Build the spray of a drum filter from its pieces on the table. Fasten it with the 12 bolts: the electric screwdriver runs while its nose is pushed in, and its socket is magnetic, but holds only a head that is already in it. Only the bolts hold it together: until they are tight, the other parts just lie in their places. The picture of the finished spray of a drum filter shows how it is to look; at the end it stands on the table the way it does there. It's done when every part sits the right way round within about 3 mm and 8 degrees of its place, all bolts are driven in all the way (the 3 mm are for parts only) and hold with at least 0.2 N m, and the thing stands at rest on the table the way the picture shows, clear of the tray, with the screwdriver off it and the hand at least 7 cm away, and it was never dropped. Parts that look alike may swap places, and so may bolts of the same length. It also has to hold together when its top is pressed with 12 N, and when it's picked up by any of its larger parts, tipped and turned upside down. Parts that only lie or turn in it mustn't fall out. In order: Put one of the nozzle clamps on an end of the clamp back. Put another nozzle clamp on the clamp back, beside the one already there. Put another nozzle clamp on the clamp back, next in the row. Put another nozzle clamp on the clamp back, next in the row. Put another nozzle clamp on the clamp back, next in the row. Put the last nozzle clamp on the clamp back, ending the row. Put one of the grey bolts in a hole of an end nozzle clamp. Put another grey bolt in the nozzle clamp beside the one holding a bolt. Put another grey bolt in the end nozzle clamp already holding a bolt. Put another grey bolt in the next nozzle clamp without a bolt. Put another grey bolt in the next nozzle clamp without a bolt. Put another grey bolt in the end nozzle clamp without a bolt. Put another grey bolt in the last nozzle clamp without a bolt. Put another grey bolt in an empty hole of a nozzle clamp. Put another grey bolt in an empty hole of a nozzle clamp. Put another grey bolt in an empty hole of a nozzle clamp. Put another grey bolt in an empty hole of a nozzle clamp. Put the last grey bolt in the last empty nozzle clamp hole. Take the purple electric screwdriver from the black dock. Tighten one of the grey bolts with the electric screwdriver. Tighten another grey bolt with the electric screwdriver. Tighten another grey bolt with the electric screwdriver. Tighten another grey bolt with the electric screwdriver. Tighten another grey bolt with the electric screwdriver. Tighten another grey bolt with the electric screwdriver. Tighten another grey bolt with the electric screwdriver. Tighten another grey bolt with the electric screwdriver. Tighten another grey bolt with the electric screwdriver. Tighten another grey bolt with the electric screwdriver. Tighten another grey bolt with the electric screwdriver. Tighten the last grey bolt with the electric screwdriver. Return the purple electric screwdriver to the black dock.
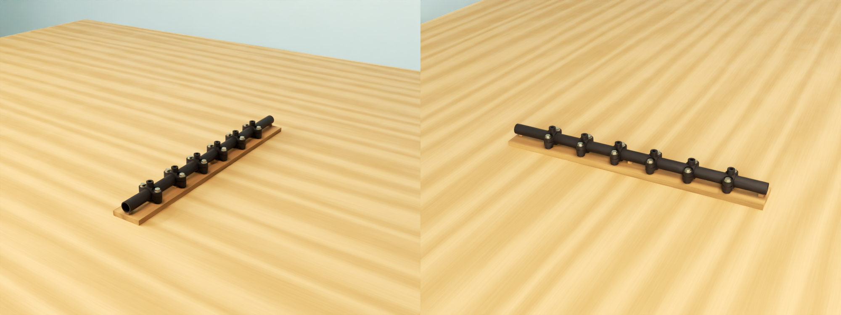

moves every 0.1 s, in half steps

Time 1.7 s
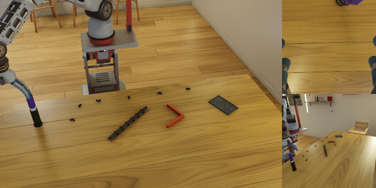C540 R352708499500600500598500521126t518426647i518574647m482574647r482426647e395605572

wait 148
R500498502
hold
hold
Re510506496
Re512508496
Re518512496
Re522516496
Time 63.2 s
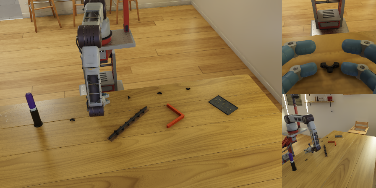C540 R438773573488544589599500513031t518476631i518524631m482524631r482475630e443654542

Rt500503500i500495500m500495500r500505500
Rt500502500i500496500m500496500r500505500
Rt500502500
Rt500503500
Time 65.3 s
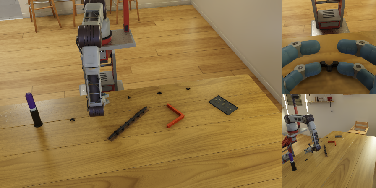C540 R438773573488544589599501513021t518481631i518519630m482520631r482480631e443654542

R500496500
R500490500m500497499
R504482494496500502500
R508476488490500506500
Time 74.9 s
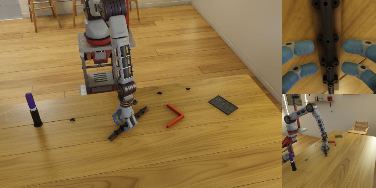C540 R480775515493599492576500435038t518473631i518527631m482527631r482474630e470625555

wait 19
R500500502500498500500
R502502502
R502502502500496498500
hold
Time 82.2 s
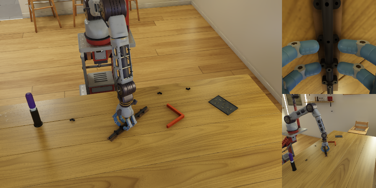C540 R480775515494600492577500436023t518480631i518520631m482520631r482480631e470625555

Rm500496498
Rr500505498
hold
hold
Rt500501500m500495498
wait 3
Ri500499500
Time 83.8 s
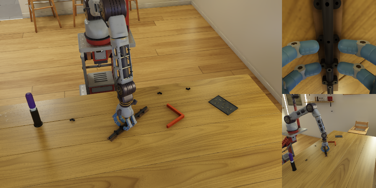C540 R480775515494600492577500436026t518479631i518521631m482520630r482480630e470625555

hold
Rm500500499r500501499
Rt500499500i500501500m500501499r500499499
Rt500497500i500502500m500503500r500497500
Ri500502500m500504501r500496501
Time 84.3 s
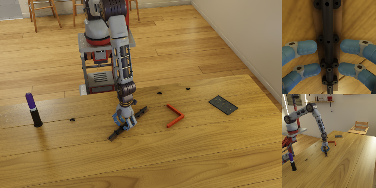C540 R480775515494600492577500436030t518476631i518523631m482522629r482479629e470625555

hold
Rr500497501
hold
Rt500499500i500501500m500502501r500498501
Rt500497500i500503500m500504501r500497501
Rm500503500r500497500
hold
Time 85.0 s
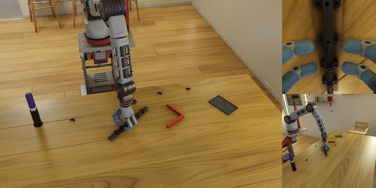C540 R480775515494600492577500436038t518473631i518527631m482527631r482473631e470625555

hold
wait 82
R500494500
R500486502
R502478508502494502500
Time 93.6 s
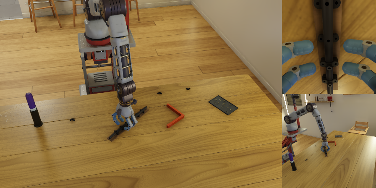C540 R480773515494600492577499436038t518472631i518527631m482527630r482472630e470624556

R502474516506488504500
R504470530512476510500
R502470546516464514500
R503478560522450518500
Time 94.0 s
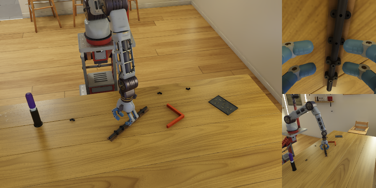C540 R480768521489599497586508449038t518472631i518527631m482527630r482472630e472619559

R503484568528442520500
R505490572530438522500
R501490572532436522500
R501490572534436522500
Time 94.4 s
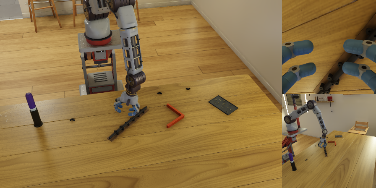C540 R480765536473596508596527492038t518472631i518527631m482527630r482472630e480618563

R499492570534438522500
R501494566534438522500
R501496564536438524500
R503494562538440524500
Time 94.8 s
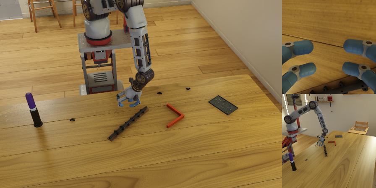C540 R480763550453587514583538541038t518472631i518527631m482527630r482472630e490620568

R503494560538442524500
R503496558538442524500
R505498558538442526500
R507498554538442528500
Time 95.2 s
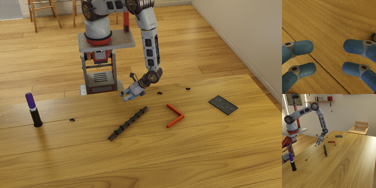C540 R480762562434574512552534579038t518472631i518527631m482527630r482472630e502625575

R509502554540444530500
R511504554540446530500
R511506552538448532500
R510512546534454530500
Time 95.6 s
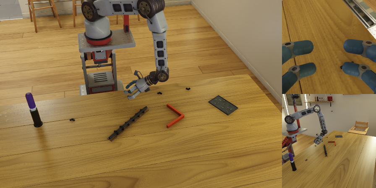C540 R481762572417556501512516598038t518472631i518527631m482527630r482472630e515635585

R508520536528462526500
R504524526518474518500
R504526516512484512500
R502520508
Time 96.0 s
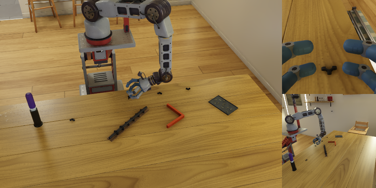C540 R482766577411544490490501599038t518472631i518527631m482527630r482472630e524645592

R502516502
hold
R500504498
hold
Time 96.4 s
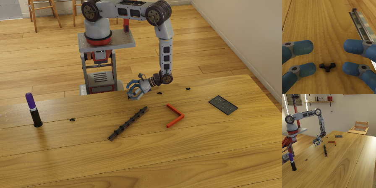C540 R482768578411544490489500599038t518472631i518527631m482527630r482472630e524647592

hold
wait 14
R498504500500498500500
R496508498
R496510498500498500500
